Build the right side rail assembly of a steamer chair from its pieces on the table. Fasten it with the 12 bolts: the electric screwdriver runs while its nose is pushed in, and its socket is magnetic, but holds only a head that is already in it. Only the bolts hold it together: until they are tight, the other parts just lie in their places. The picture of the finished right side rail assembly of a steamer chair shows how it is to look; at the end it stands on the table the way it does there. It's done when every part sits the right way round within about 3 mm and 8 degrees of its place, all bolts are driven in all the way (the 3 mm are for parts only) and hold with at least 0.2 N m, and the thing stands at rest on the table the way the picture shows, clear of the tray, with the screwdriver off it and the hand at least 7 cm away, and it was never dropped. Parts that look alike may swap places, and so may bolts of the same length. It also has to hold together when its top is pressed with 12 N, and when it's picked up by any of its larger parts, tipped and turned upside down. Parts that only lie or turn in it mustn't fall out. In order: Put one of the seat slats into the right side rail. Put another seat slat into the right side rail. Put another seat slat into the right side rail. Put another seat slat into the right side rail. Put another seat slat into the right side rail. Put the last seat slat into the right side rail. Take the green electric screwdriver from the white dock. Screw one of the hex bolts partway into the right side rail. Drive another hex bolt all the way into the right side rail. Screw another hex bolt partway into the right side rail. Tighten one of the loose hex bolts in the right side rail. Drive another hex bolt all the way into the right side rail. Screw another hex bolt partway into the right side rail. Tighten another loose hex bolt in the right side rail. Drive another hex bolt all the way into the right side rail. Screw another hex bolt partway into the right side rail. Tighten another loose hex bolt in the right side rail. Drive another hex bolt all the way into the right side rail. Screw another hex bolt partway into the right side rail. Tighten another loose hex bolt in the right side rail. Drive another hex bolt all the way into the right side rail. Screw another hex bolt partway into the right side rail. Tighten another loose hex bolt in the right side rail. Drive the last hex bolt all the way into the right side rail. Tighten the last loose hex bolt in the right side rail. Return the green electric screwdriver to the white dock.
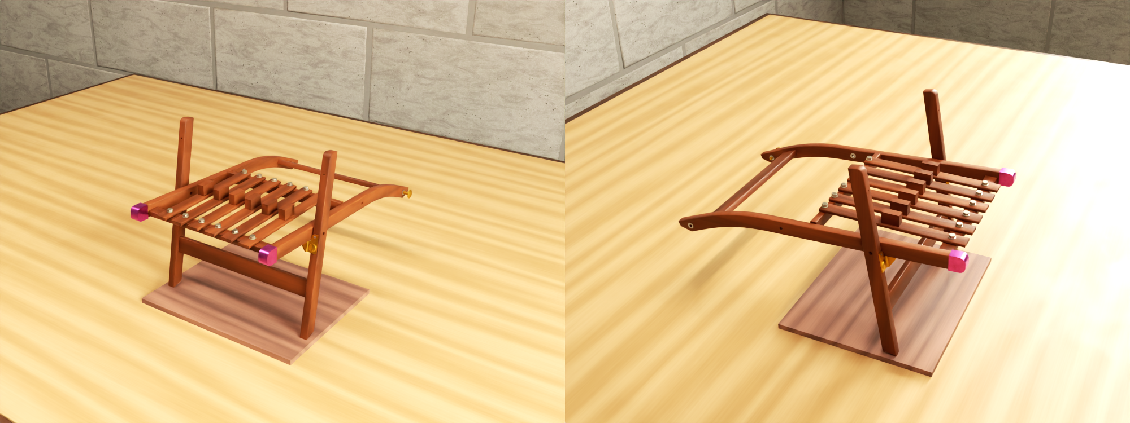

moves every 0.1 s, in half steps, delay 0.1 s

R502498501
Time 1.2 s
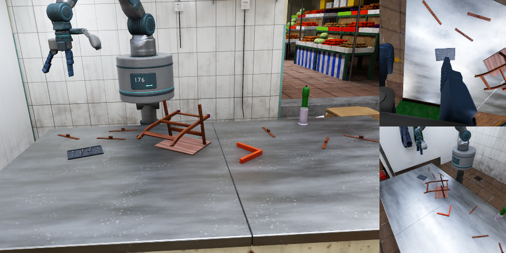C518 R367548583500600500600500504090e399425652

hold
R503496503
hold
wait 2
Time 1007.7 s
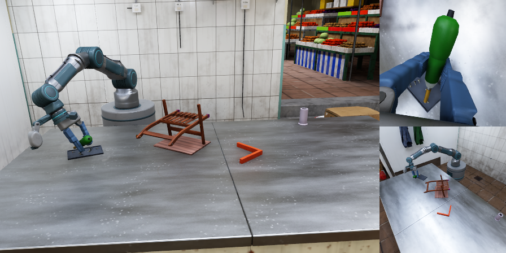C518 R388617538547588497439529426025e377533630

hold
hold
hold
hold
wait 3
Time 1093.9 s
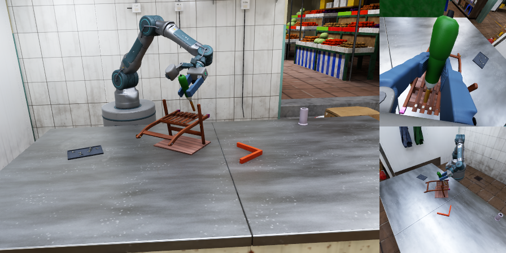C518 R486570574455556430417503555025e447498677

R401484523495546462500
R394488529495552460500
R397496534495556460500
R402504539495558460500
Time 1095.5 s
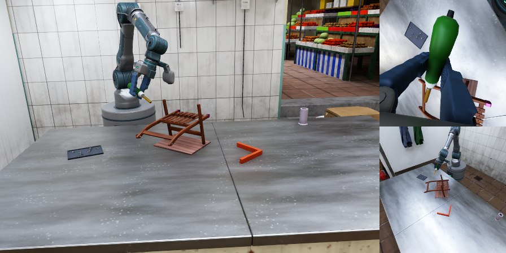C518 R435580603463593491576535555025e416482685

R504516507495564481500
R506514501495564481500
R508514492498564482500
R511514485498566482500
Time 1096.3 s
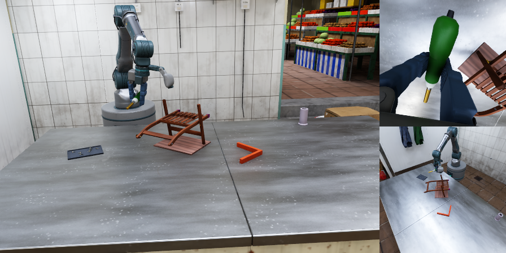C518 R438587599488599510595515472025e414486675

R498514447503566485500
R491514443503566485500
R485518438505566486500
R480520433505566486500
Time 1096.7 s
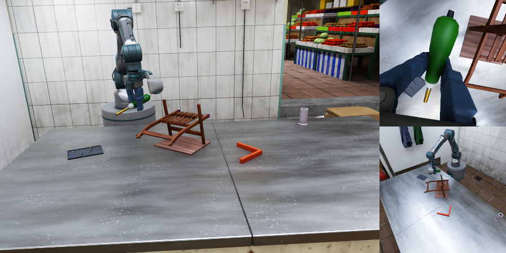C518 R438590588504599514573507432025e412491664

R475526428507566488500
R468532425507566486500
R462542425509564486500
R454550429509564486500
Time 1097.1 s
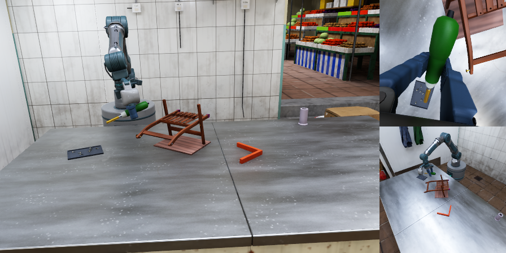C518 R434596573520597515534507406025e407500652

R454556435509558488500
R457560446510550489500
R464558459508540492500
R471552474504530493500
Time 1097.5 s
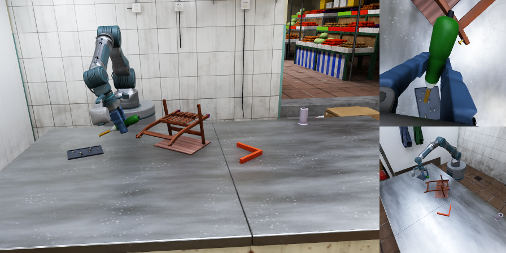C518 R424609559535593511491515402025e398514639

R476540487501518496500
R481530498
R488518503
R495508505
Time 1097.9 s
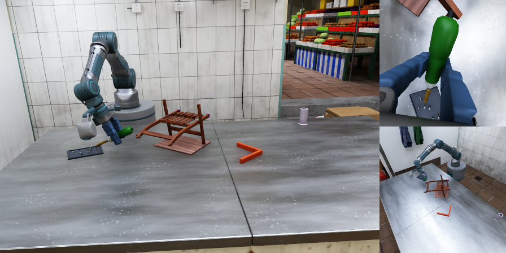C518 R419618556539592508480516403025e395517637

hold
hold
hold
hold
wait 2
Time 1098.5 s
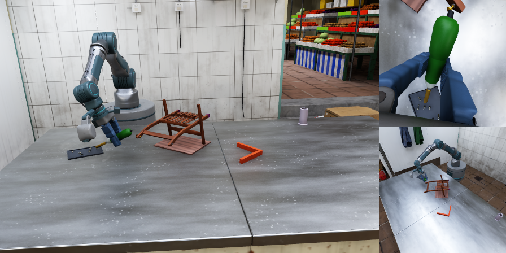C518 R419619556539592508481516403025e395517637

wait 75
R493496504
R483498506
R477500507502500500500
R475502508
R481506507
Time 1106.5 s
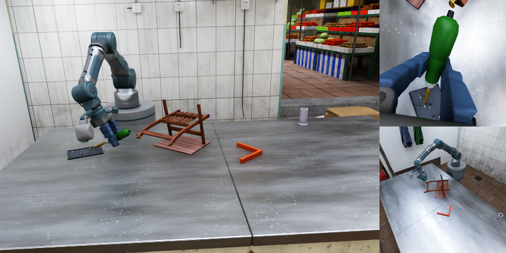C518 R416619557539592508481517403025e393517637

R487510505
R493510504
R497508503
hold
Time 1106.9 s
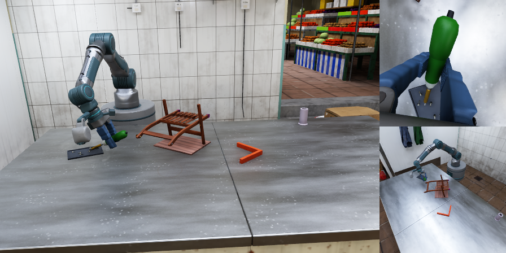C518 R413622558539592509481517403025e392518636

hold
hold
hold
R500496502
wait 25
R500498502
hold
hold
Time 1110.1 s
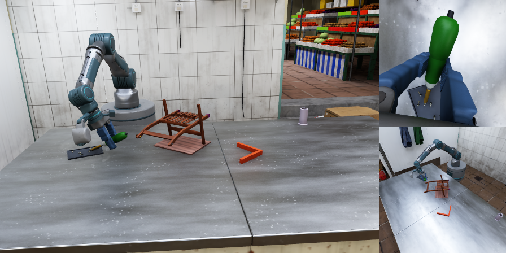C518 R413623558539592509481517403025e392518636

hold
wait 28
R499496502
R497496503
hold
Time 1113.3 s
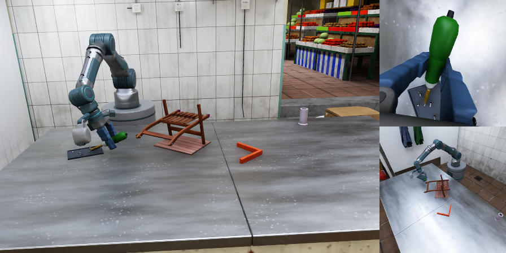C518 R413623558538592509481517403025e392518636

R496496501
R497496503
R497496503
R497496503
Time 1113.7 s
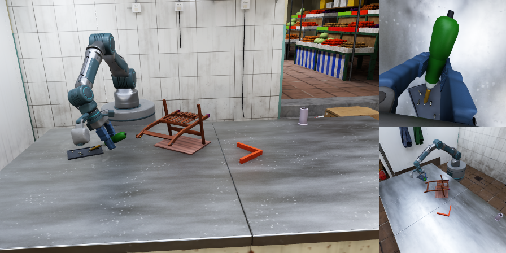C518 R412623558538592509481517403025e392518636

R496496501
R496498501
R498498500
R496498501
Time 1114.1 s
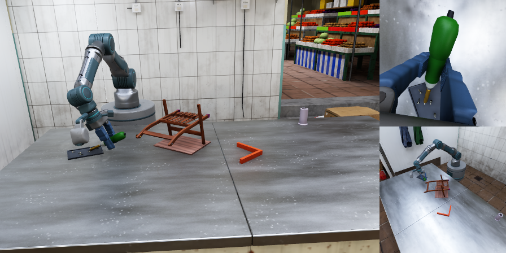C518 R411623558538592509481517403025e392518636

R496496507500494498500
R494496518500484498500
R496496526498476499500
R497498530500472498500
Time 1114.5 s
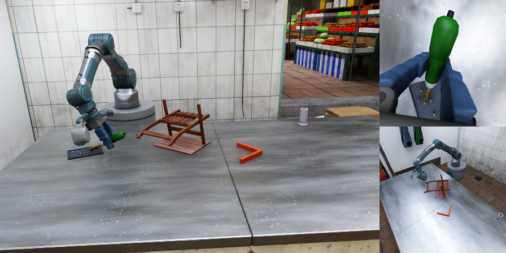C518 R410623560537592512490517402025e391518636

R495498524500480498500
R491498512
R487496505
R484498502
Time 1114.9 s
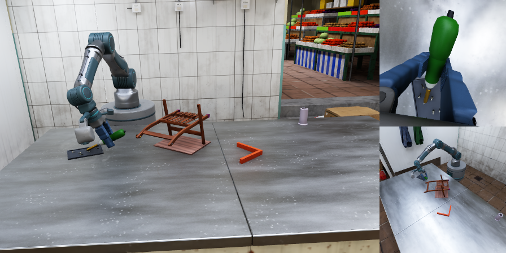C518 R409623563536592515499517401025e391517637

R486498501
R486498501
R486496503
R486496503
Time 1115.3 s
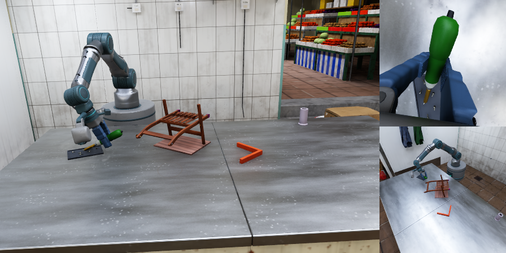C518 R405623563536592515498517401025e389517637

R488496503
R488498503
R486498501
R486498501
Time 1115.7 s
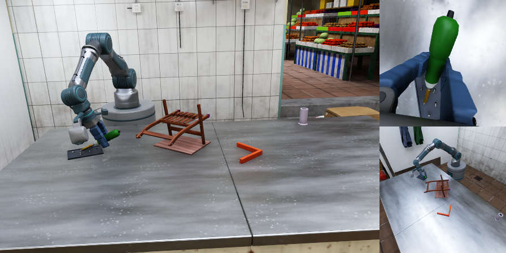C518 R403623563536592515498517401025e388517637

R486496501
R488496503
hold
R499498502
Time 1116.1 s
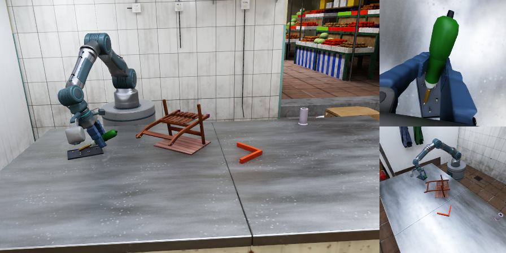C518 R400623563536592515498517401025e387518637

R500498502
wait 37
R499496504500498498500
R497498507500494498500
R494498512500490498500
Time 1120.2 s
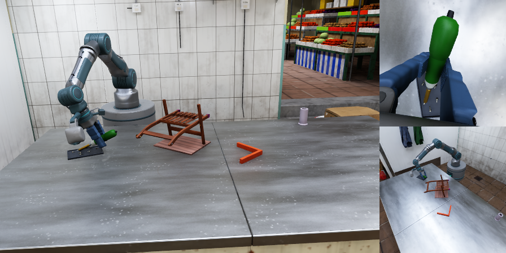C518 R400623564536592515499517401025e386518637

R491498512500490500500
R489496505501498498500
R486496495501508498500
R483496481500518498500
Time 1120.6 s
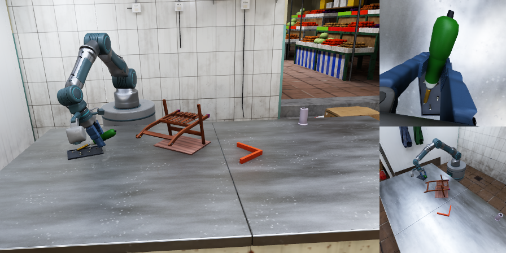C518 R398623565536592517503517402025e385518637

R485496479500520498500
R488496491
R494498508500496500500
R496498526498480500500
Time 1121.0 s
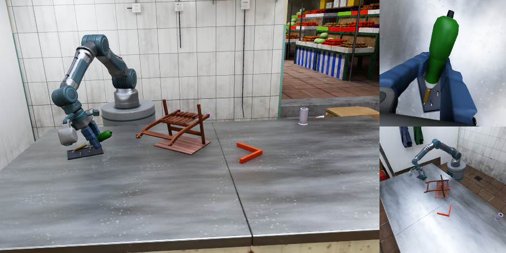C518 R395623561538592514493518402025e384519636

R497498530500472500500
R496496526500476498500
R493496514500484498500
R491496506
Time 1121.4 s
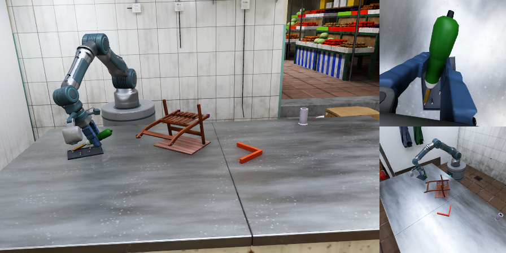C518 R394623566535592519508517402025e384518637

R488498501
R489498498
R491496498
R496496499
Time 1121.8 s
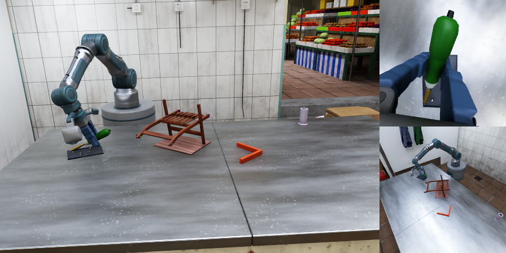C518 R392623566534592519511517402025e383518637

hold
hold
hold
hold
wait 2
